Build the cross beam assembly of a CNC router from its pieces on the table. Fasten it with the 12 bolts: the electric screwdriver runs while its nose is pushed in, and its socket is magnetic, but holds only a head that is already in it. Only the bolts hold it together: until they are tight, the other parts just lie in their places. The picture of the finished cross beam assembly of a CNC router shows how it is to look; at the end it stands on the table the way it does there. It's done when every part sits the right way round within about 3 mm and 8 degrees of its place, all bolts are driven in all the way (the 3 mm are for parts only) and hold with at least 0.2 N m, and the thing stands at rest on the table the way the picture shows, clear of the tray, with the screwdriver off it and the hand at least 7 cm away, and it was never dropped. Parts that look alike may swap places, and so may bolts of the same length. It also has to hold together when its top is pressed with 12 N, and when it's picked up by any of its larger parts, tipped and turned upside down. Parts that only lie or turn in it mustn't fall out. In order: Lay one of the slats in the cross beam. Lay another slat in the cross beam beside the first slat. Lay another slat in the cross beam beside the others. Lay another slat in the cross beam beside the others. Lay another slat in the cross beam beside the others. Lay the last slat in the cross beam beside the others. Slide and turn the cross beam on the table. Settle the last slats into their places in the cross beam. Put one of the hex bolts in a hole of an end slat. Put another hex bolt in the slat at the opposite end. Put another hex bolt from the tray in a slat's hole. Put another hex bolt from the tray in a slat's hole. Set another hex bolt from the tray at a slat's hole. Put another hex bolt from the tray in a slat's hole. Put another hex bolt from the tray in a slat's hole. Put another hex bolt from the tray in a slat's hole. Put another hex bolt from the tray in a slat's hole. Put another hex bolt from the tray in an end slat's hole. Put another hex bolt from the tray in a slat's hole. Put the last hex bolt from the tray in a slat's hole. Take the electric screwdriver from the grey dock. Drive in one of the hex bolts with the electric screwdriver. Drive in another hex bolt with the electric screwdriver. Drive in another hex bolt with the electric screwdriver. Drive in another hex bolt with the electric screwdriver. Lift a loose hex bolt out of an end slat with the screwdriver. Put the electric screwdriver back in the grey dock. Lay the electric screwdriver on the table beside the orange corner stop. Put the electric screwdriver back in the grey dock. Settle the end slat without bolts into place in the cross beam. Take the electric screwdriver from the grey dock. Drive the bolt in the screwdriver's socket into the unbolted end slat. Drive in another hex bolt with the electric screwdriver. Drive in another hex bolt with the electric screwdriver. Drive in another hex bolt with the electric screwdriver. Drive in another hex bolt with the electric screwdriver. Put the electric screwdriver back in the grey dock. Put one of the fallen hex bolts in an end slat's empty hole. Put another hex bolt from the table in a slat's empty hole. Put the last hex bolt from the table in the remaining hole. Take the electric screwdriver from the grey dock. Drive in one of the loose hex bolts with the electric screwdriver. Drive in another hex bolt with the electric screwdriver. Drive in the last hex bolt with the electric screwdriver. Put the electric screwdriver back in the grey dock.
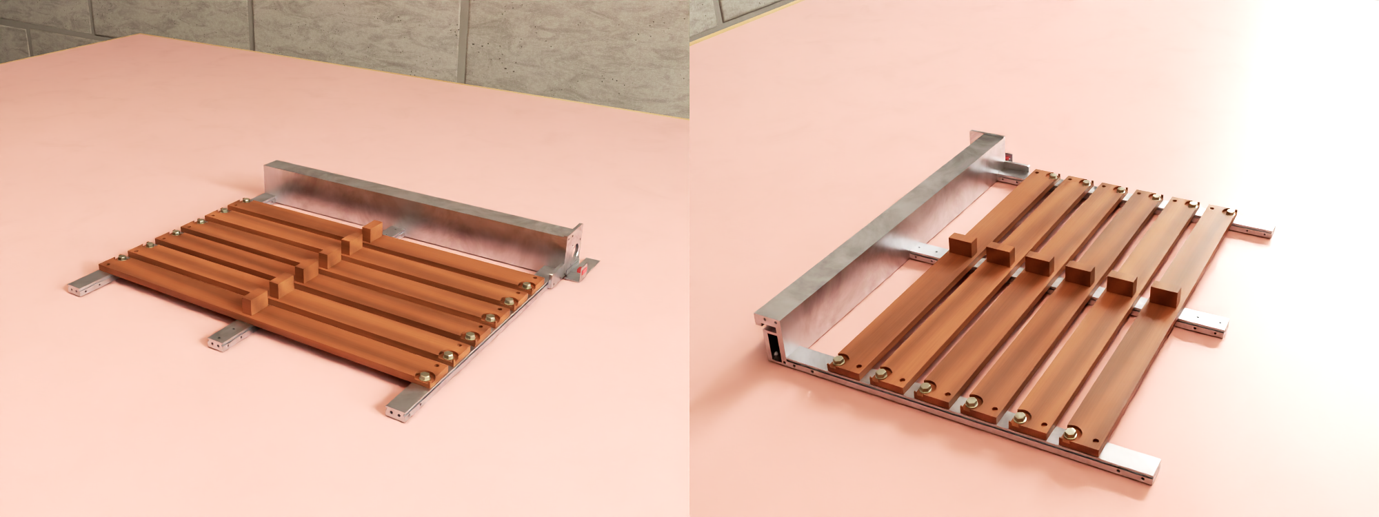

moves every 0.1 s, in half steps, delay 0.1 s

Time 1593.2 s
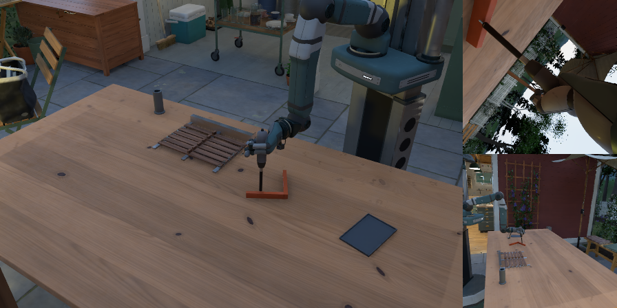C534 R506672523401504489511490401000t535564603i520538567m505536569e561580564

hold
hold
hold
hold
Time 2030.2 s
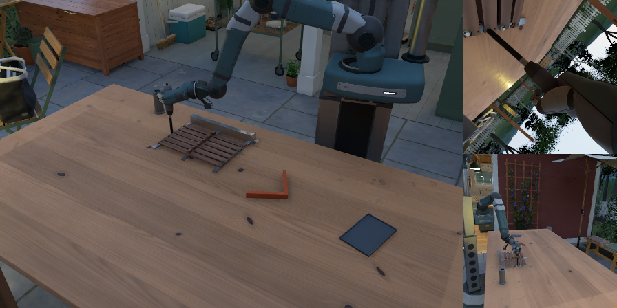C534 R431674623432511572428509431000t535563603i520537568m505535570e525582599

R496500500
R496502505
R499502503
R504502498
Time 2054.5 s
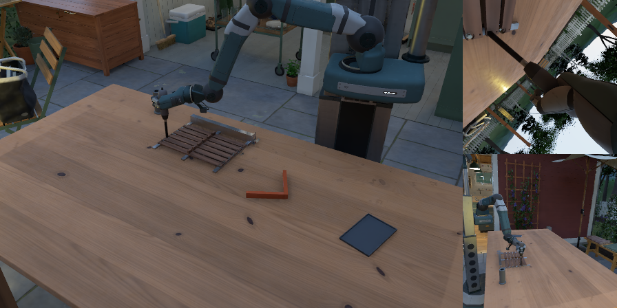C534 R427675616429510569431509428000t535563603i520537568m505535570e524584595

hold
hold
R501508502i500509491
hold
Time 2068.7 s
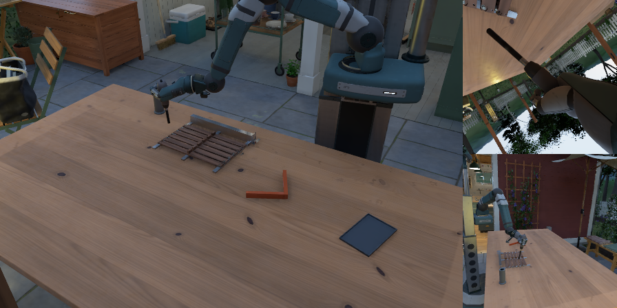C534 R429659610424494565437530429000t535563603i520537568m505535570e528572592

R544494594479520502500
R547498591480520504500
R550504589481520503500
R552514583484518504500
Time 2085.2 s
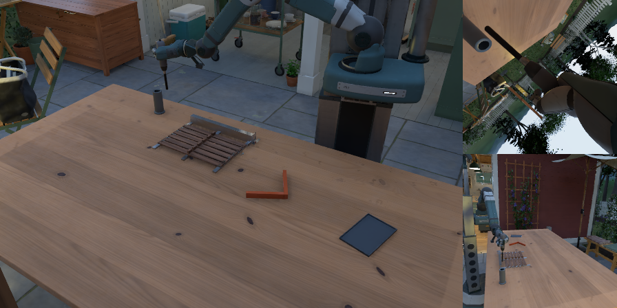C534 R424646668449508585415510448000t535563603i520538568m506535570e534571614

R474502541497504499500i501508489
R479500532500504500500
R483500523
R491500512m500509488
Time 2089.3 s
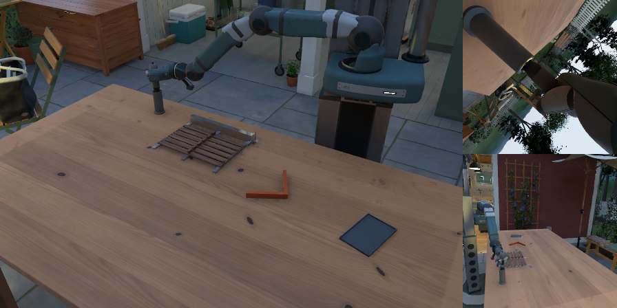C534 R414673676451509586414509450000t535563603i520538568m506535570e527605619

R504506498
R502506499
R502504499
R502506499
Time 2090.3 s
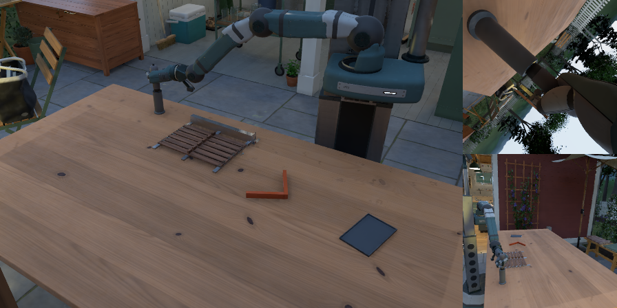C534 R414675676451509586414509450000t535563603i520538568m506535570e527607619

Rt500499502i500499504m500502499
Rt499487512i500500527m500501510
Rt496457522i502523551m499522540
Rt489441519i503555552m499548551
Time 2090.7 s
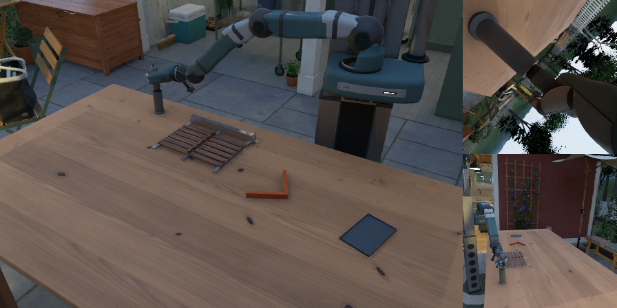C534 R414676676450509586414509450000t535555611i520535585m505535578e527608619

Rt486448509i504562529m499565539
Rt487464498i499540504m499549514
Rt489481496i498518497m500520501
Rt493489497i498510497m500510499
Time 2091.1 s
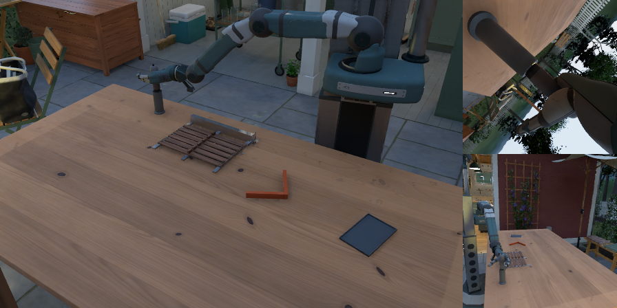C534 R414676676451509586414509450088t520495625i522597627m504599626e527607619

hold
hold
R502498492
R508496477500498500500m500501500
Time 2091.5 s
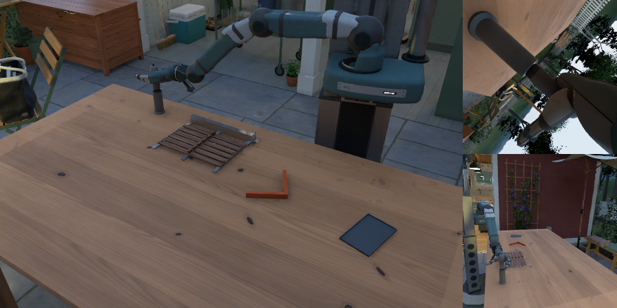C534 R415676676451509586414509450096t515488623i521602625m504606625e527607619

R515494460500496500500
R525494446500494500500
R535492434500492500500
R538490423500492500500
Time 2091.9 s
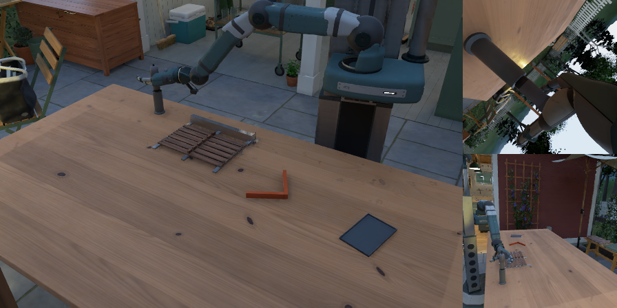C534 R419675666447509585416509447096t515487623i521602625m504606626e526600616

R540490419500490500500
R544488422500490500500
R542476434500492500500
R534460450500494500500
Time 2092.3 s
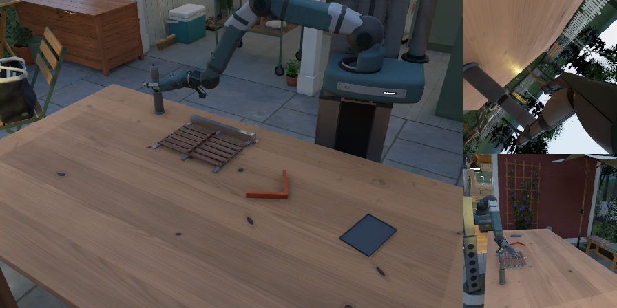C534 R428672648442510581420509441096t515487623i521602625m504606626e526587610

R522450470500496500500
R510448485
R503454496
R499462503
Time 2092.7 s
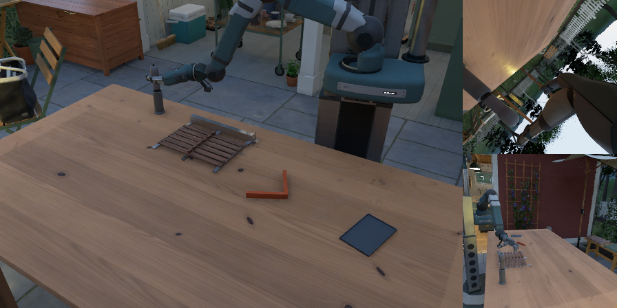C534 R432661642440510579421509439096t515487623i521602625m504606626e529575606

R499474503
hold
hold
hold
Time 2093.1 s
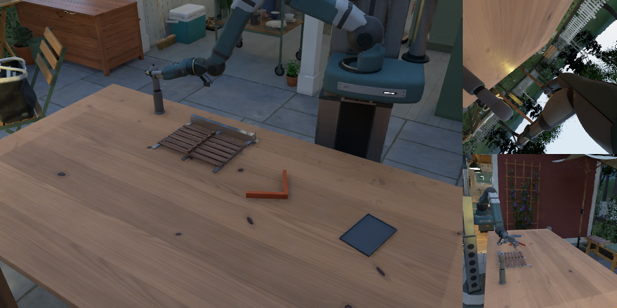C534 R432657642440510579421509439096t515487623i521602625m504606626e531571606

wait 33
Rt500505501i499499500m500498500
Rt502525501i497486503m500477498
Rt504548486i496466503m501449480
Rt505548465i497457499m501447461
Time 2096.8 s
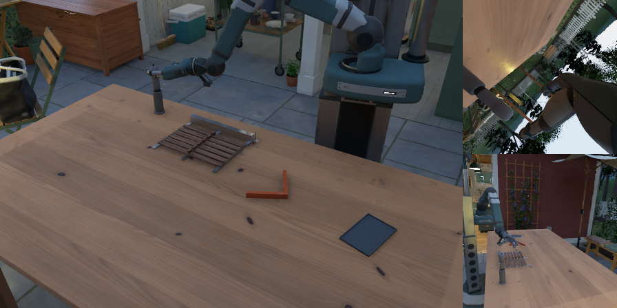C534 R432657642440510579421509439072t516504625i519591628m504591625e531571606

Rt504531460m501465458
Rt502510471i500486498
Rt501501487i500496499
Rt500501495i500497499
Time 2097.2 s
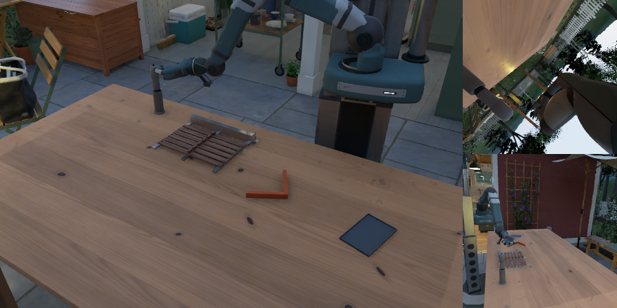C534 R432657642440510579421509439000t521544584i517552626m505544581e531571606

Rt500500497i501495499m501499498
Ri500498500m501499498
R499498489497498499500i500498499m500500495
R500496470490498499500
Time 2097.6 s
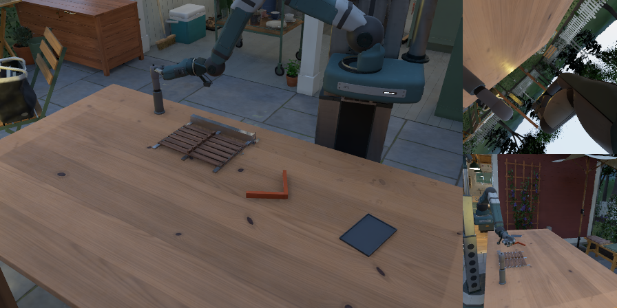C534 R432657642440510579421509439000t521544580i517548625m506543578e531571606

R504496452480496497500
R506494440470496496500
R504494436465498494500
R504494439465498494500
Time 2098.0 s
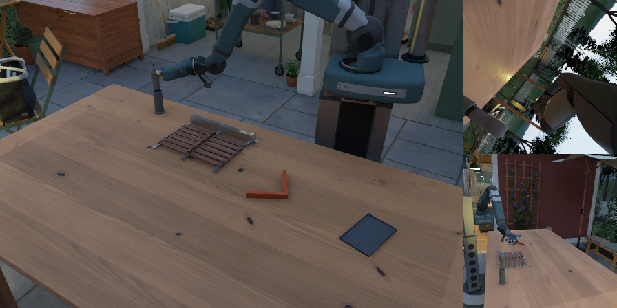C534 R432657631438525574423500436000t521544580i517548624m506544574e533566602

R505494445464500492500
R505496450464502492500
R506498452464504492500
R505500454466504491500
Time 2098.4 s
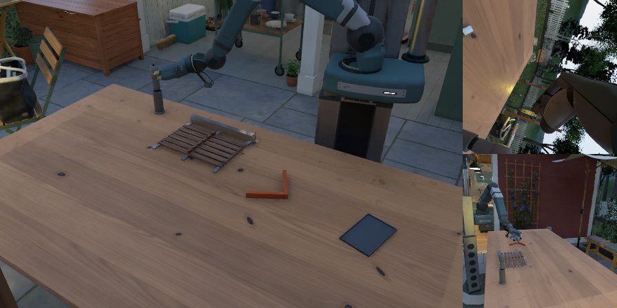C534 R434657619440547565422487439000t521544580i517548624m506544574e535560597

R504504457465506489500
R505506459465508489500
R506510460467508490500
R507512462467510490500
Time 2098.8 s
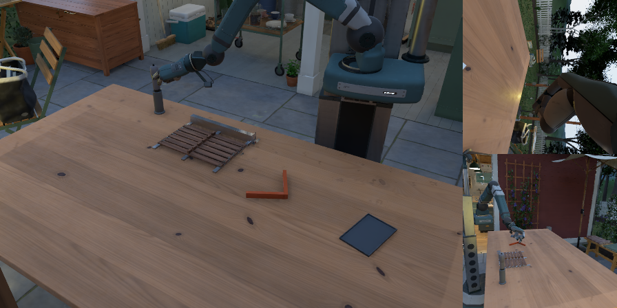C534 R435659610448567553418478448000t521544580i517548624m506544574e537557594

R506516465467512488500
R506524469467512488500
R506530477469514489500
R504532482469516489500
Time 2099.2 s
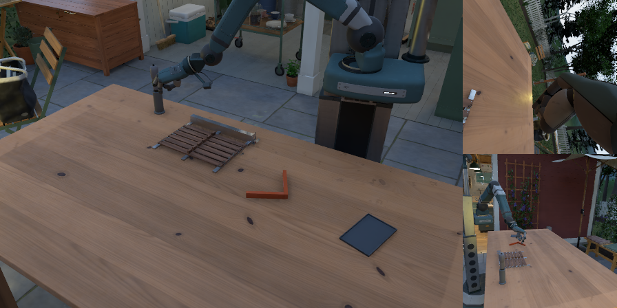C534 R437664602458582539412473461000t521544580i517548624m506544574e537556592

R503534485471516488500
R501538488471518488500
R500542491471520488500
R500546496473520487500
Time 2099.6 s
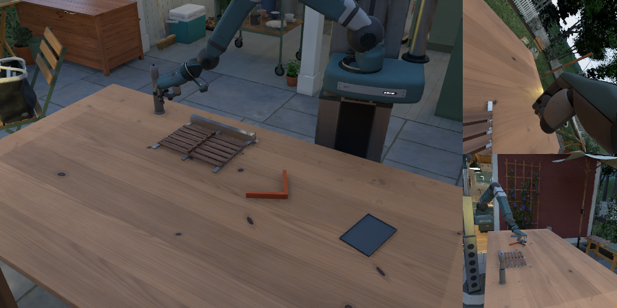C534 R438672599470592524405474480000t521544580i517548624m506544574e535560591

R498548501474522489500
R499552503474522489500
R499556503476522490500
R497562504480520493500
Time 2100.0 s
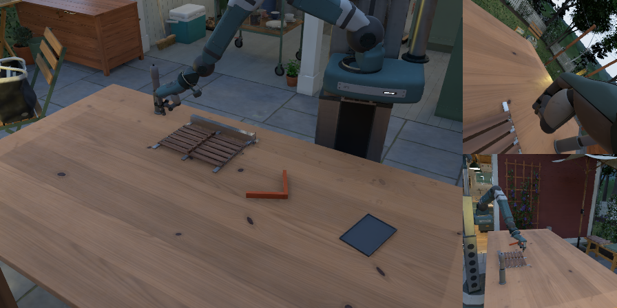C534 R438684599481598508402481500000t521544580i517548624m506544574e531567592

R499564503486514496500
R503562501
R502550499
R498538501500500500500
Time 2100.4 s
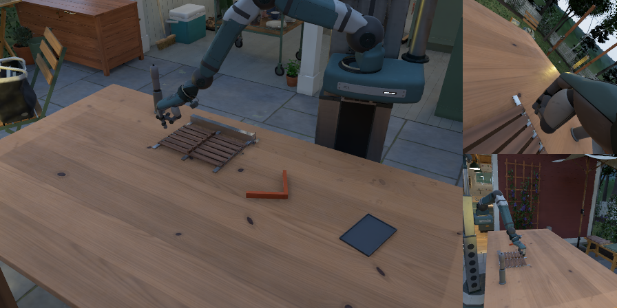C534 R438697599485599501402484510000t521544580i517548624m506544574e526577593

R498526501
R500512500
hold
hold
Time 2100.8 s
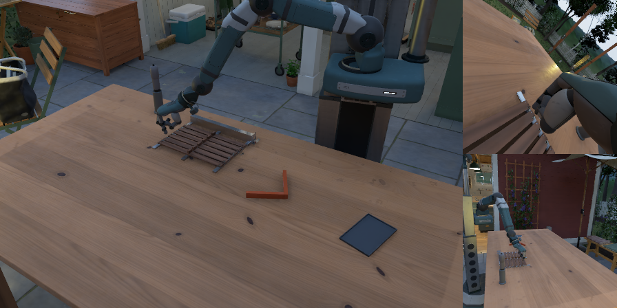C534 R438702599485599501402485510000t521544580i517548624m506544574e525582594

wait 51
R500502500
R500514500
R497524499
R497528499
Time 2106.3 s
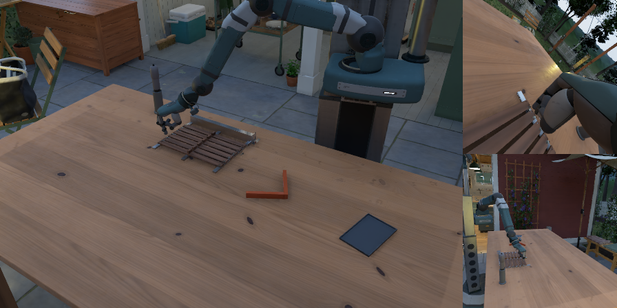C534 R438703599485599501402485510000t521544580i517548624m506544574e524583594

R500524500
R500518500
R500514500
R496508502
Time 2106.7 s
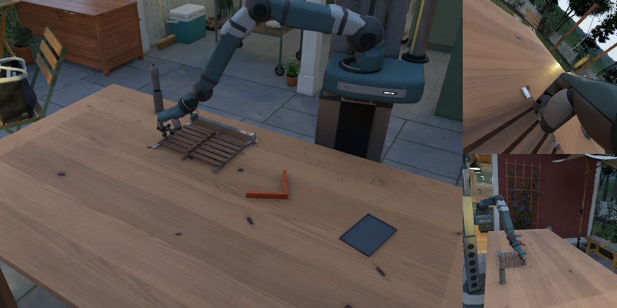C534 R437709598485599501402485510000t521544580i517548624m506544574e523588594

R495502503
R495500503
R496500505
R496500505
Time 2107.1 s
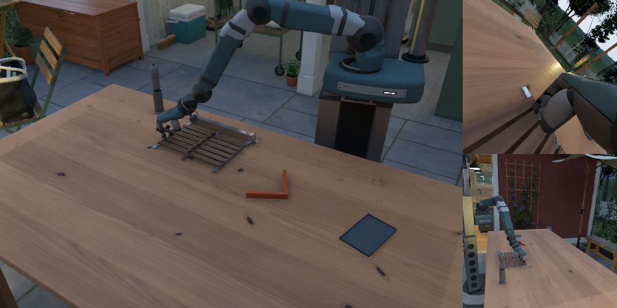C534 R436709599485599501402485510000t521544580i517548624m506544574e523589594

R494500506i499503501
R493500504500500500500
R495500503i500499500
R495500503i500498500
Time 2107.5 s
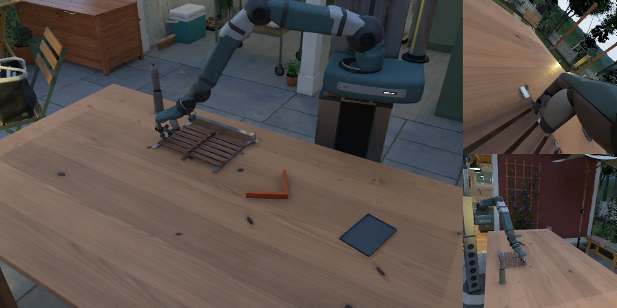C534 R435709600485599502402485510000t521544580i517550625m506544574e523590594

R496500505
R496500505
R495500503500500500500
R495500503
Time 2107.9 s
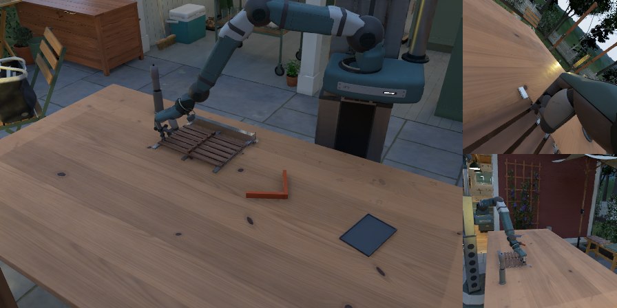C534 R434709601485599502402485510000t521544580i517546624m506544574e522590595

R495500503
R493500504500502500500
R491500505
R494502506
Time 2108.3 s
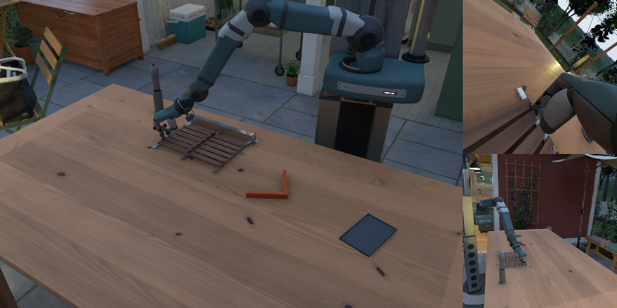C534 R433709601485599502402485511000t521544580i518545624m506544574e522591595

R496502505
R495502503i500503501
R495502503
R495502503
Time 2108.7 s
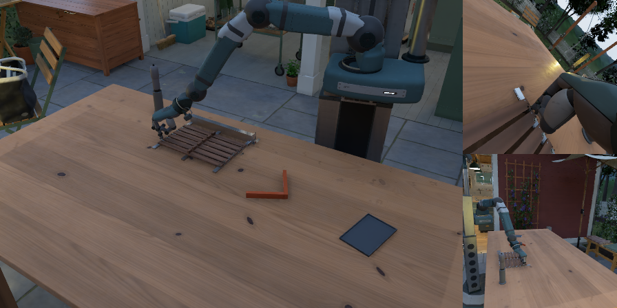C534 R431710602485599502402485511000t521544580i518547624m506544574e522593595

R495498503
R498490501i499501500
R504482498
R511472492
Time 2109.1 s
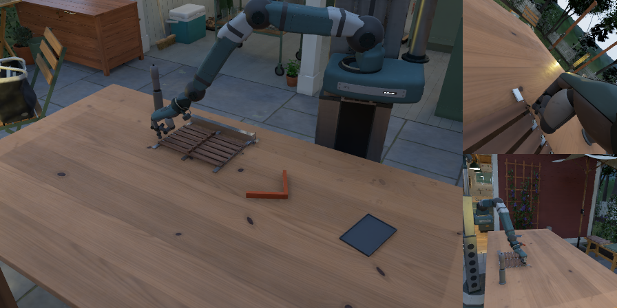C534 R431708603485599502402485511000t521544580i517546624m506544574e522591595

R521468489
R528464496i500502501
R526468502
R515482503
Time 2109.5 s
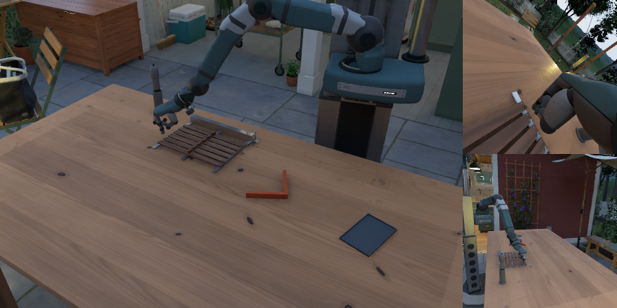C534 R435702602485599502402484511000t521544580i518546624m506544574e524584595

hold
hold
hold
hold
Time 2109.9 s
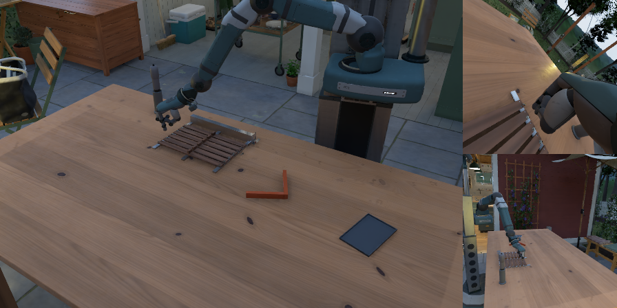C534 R437700602485599502402485511000t521544580i518548624m506544574e525581595

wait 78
R500498500
R502482499
R505462497
R526448497
R551446498
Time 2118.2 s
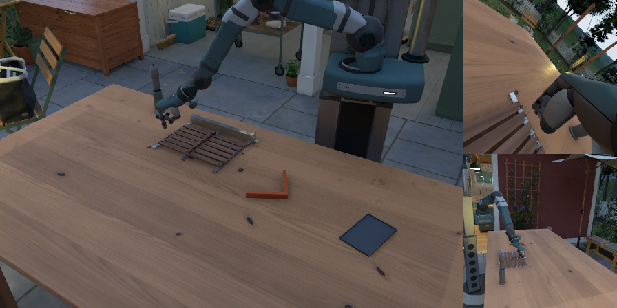C534 R437696602485599502402485511000t521544580i518548624m506544574e526578595

R576464498500502500500
R592486498
R598498500499502498500
R598500500499502498500
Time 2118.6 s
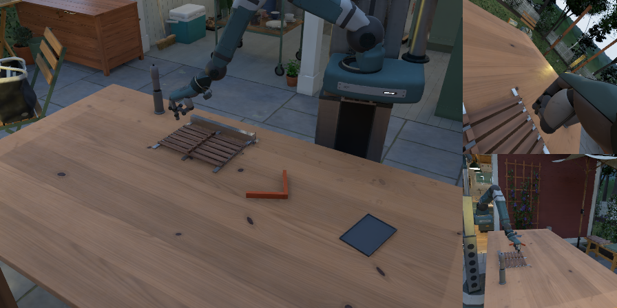C534 R452688601484599502402484512000t521544580i518548625m506544574e533564595

R598502497499502498500
R600502496499502498500
R601502493499502498500
R601504493
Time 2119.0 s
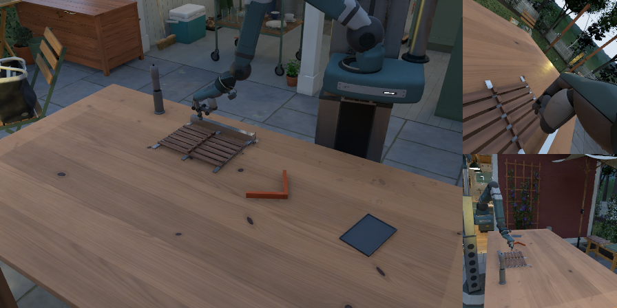C534 R474688601485599502402484514000t521544580i518548625m506544574e538557595

R598502493499502498500
R594502493
R589506493500502500500
R582514492
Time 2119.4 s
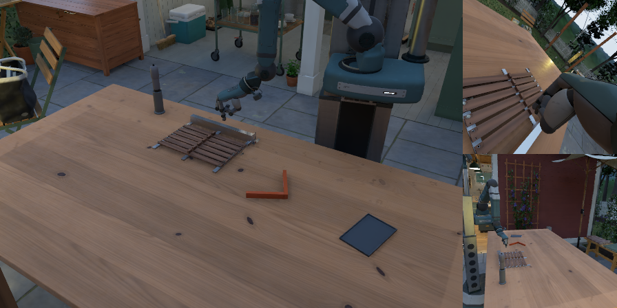C534 R495688599485599502402485516000t521544580i518548624m506544574e541553596

R559528496
R535540497
R517540498499500498500
R506532499
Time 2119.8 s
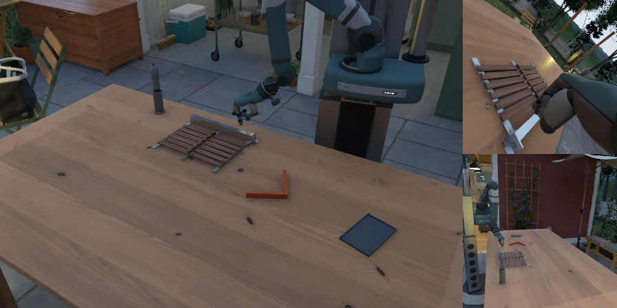C534 R509694598485599503403485516000t521544580i518548625m506544574e537558597

R503520501
hold
hold
hold
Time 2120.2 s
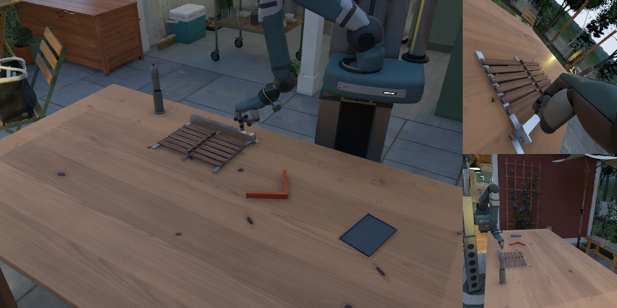C534 R510699598485599502402485516000t521544580i518548624m506544574e533563597

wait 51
R498508501500500500500
R496522502
R496532502
R496534502
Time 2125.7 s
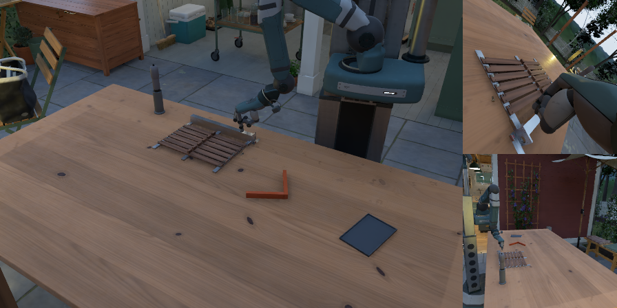C534 R509701598485599502402485516000t521544580i518548625m506544574e532566598

R499530503
R505522504500502500500
R505514504
hold
